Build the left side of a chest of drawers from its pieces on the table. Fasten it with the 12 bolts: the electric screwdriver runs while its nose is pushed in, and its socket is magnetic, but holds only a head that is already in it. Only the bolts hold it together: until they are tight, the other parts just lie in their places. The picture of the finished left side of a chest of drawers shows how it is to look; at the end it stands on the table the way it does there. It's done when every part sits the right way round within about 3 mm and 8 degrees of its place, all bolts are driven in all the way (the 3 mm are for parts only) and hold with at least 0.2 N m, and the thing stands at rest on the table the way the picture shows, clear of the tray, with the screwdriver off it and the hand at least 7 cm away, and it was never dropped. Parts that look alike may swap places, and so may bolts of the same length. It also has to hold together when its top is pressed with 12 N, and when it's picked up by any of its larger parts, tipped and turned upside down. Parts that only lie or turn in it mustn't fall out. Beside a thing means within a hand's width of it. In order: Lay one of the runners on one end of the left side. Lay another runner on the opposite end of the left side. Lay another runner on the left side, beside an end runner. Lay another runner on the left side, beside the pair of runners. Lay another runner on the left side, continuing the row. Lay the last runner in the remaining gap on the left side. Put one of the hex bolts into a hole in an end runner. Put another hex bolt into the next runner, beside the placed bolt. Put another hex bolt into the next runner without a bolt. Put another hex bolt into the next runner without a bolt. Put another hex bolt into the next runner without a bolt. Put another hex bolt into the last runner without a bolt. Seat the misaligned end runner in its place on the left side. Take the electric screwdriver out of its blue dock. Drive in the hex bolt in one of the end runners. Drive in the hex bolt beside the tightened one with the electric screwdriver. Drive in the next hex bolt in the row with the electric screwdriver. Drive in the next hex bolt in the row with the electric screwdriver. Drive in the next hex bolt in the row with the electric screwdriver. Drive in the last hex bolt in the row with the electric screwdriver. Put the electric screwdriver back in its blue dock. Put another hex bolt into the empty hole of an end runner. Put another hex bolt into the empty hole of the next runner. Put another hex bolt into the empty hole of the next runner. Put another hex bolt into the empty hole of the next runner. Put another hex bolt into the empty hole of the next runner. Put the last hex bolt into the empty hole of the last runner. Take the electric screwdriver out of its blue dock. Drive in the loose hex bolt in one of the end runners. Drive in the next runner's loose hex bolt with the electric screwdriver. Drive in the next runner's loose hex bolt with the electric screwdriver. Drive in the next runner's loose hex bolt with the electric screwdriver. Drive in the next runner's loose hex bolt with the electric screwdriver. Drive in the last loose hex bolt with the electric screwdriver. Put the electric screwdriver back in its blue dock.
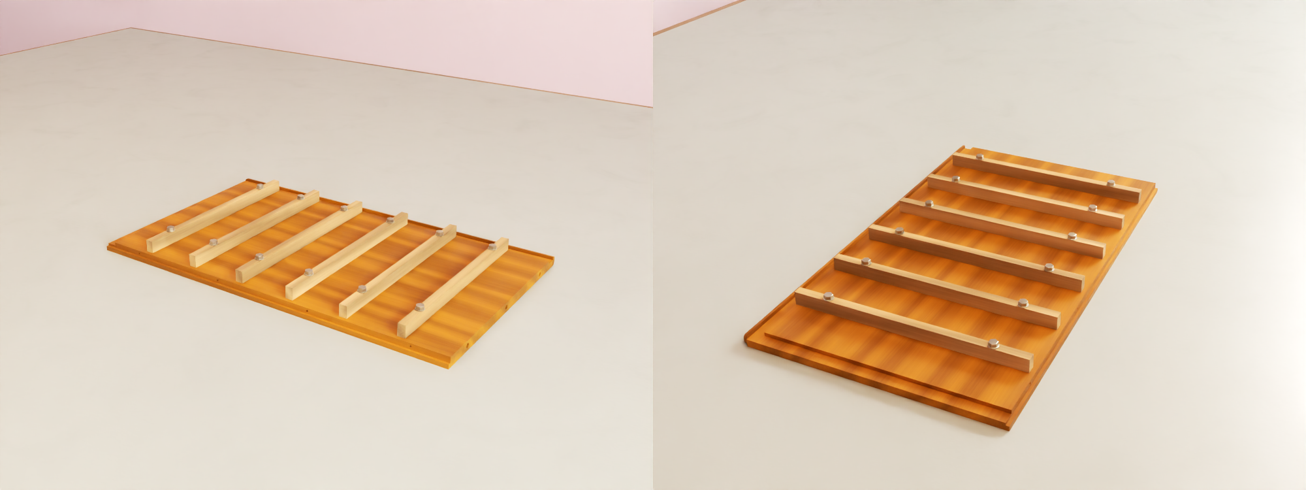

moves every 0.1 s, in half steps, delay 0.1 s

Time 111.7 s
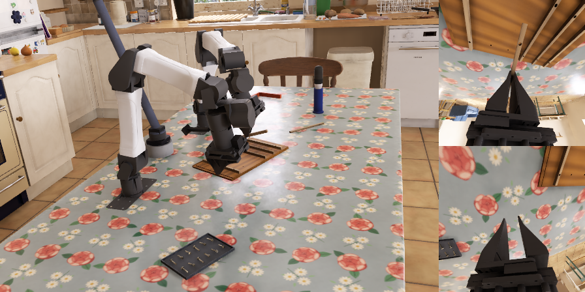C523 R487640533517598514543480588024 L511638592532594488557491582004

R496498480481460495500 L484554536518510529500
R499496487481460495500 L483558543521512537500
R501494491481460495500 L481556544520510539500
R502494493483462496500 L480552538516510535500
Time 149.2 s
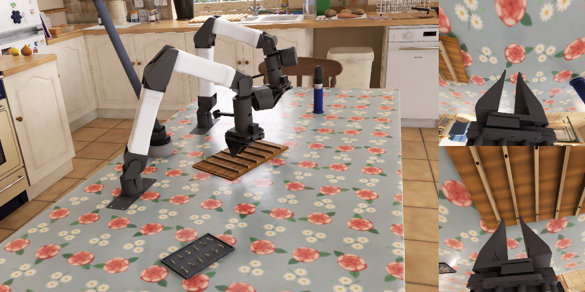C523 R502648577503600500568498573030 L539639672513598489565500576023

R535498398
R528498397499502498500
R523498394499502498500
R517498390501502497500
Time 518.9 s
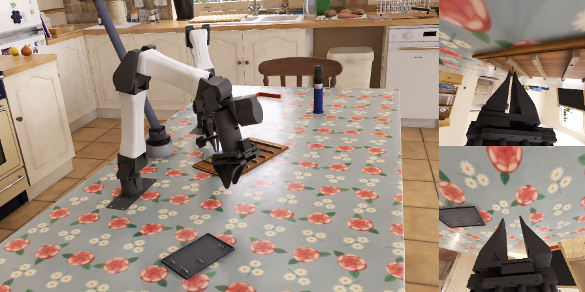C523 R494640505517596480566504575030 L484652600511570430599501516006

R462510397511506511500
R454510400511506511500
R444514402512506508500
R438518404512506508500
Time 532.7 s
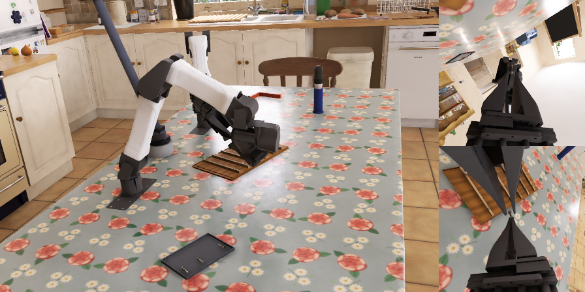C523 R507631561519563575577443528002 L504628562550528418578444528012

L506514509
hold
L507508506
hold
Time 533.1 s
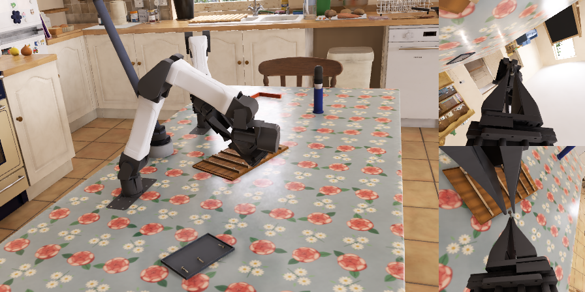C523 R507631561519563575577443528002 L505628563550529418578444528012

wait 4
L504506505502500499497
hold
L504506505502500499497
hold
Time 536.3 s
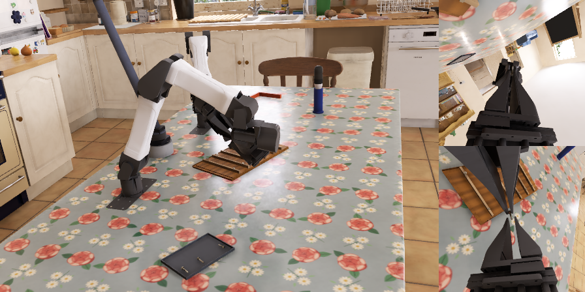C523 R507631561519563575577443528012 L505630563549531419579445527006

R501496497502500499500 L503518546515500522500
R509504484500500500500 L502522553517500526500
R511510479496498501500 L499526563520498529500
R509516475492496501500 L495528569521496531500
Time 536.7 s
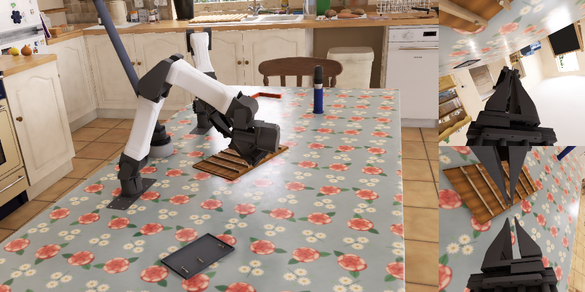C523 R507631561519563576577443529012 L505634571544545422586454521006

R496518491484490498500 L493530574521496532500
R478516515474482495500 L489528575522494534500
R468518532467478494500 L486526579522492534500
R459518544464474491500 L480524581522492534500
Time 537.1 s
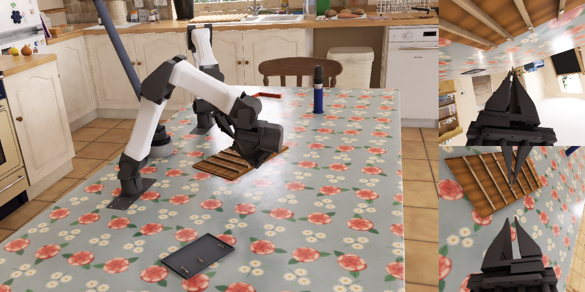C523 R506635560514571569575446539012 L504639583535564431593469518006

R457520543463476489500 L477520584520490535500
R458522536465478488500 L475518585520488535500
R460524529464480486500 L473514584520486533500
R461526526464480486500 L470510581519486531500
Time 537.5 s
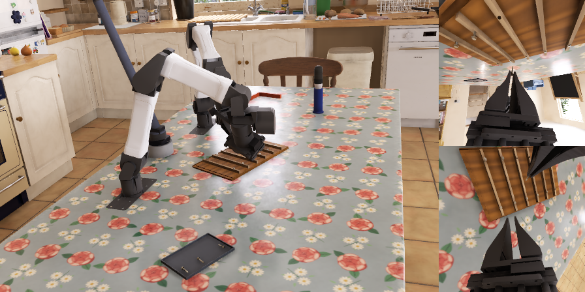C523 R499639568510584553564453561012 L500643597523578442597487521006

R461524522464482484500 L469510568515488528500
R464524518466484483500 L471512552513492521500
R467520515467484481500 L478520530509496512500
R468520512469486480500 L484528515
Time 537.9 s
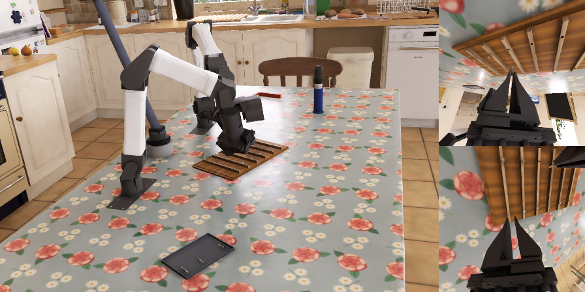C523 R493644572514593535552463577012 L495645607514586451597499526006

R469518510468486478500 L490528506503498503500
R473516508470488478500 L490524502
R477514507472490477500 L489520500
R479512506476490477500 L489520500
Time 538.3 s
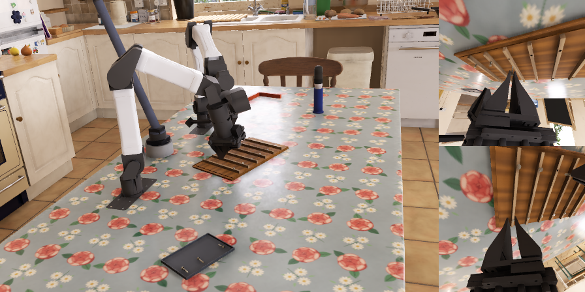C523 R488647574524595518541473587012 L494649608514587452596500527006

R483510505479492480500 L492518501
R486508503485496484500 L494516500
R492504501491498488500 L496512500
R494502500
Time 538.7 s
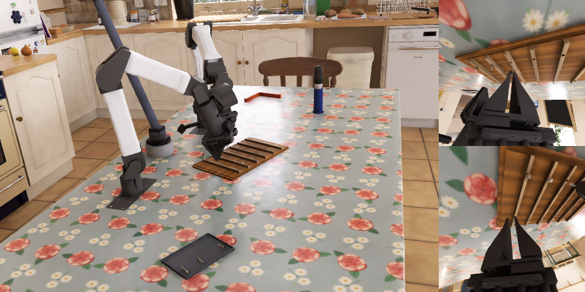C523 R485648575535593509534479592012 L493650608513587452596500527006

R496500501497500497500 L496510500
hold
hold
L498508501
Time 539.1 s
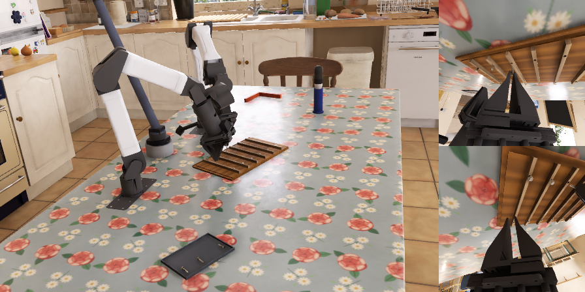C523 R485648575536593507533480592012 L493650608513587452596501527006

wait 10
R497500499499500498518
R507498491500502500500 L496510501
R520496479 L496512501
R533494463498506501500 L494514500
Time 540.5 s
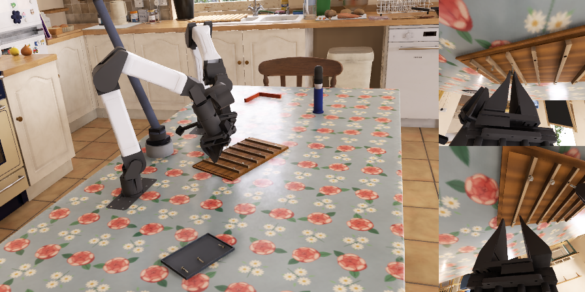C523 R486648574536593507533480592030 L493651608513587452596501527006

R544490448497508499500 L494514500
R545488435497510499500
R543490425496510500500 L496512501
R541492419496510500500
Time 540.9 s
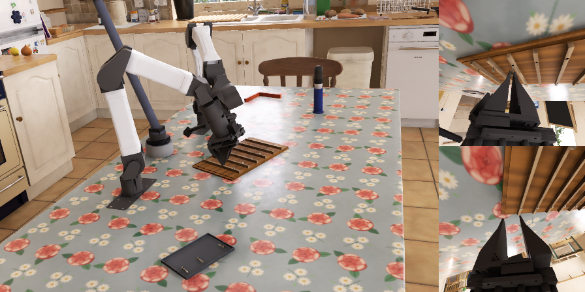C523 R493647563537593502539482590030 L492652608513587452596501527006

R538492416496510501500
R534492411496512501500
R532494408496512501500
R527496405496510501500
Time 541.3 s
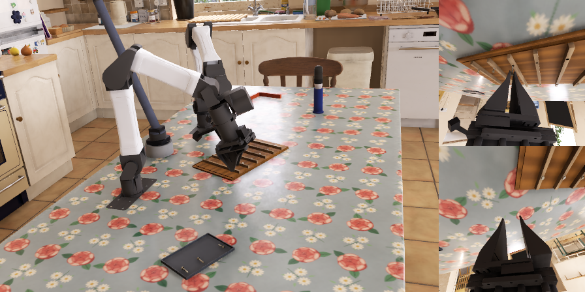C523 R500645546537593496546486587030 L492652608513587452596501527006

R521496401496510501500
R515496397496510501500
R508496396496510501500
R504498395497510503500
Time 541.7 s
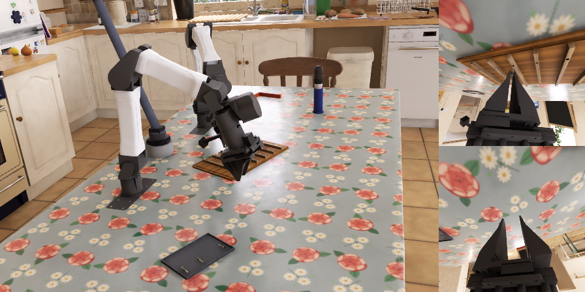C523 R503645527536593490553489584030 L492652608513587452596501527006

R497498394497512503500
R492500393497512503500
R485500396498510501500
R478502395499510503500
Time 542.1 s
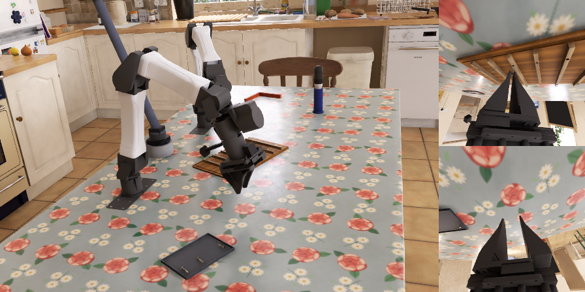C523 R501644508533593485559492580030 L492652608513587452596501527006

R468502392499510503500
R461504391497510503500
R456504393497510503500
R453506396499510503500
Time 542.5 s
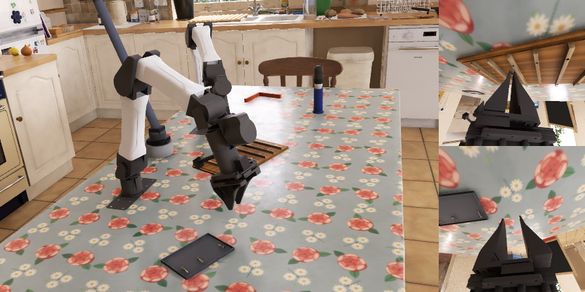C523 R494645487530593480565496576030 L492652608513587452596501527006

R448506396499512503500
R442508396499512503500
R437508400499510503500
R434512408499510503500
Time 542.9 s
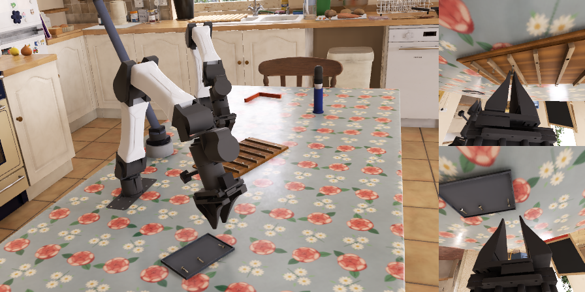C523 R484646468527593475571498570030 L492652608513587452596501527006

R436518420499510503500
R449528443500508504500
R465538465501504504500
R487538484501502504500
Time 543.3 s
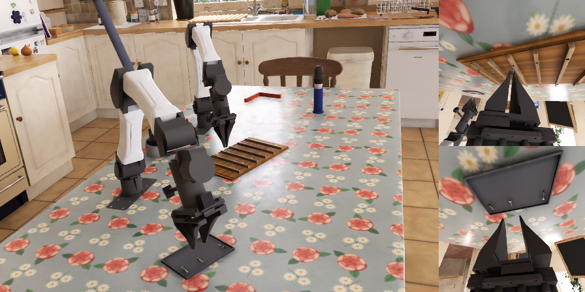C523 R474650457523594474575500566030 L492652608513587452596501527006

R506534498
R505528502
R503524507
R503520507
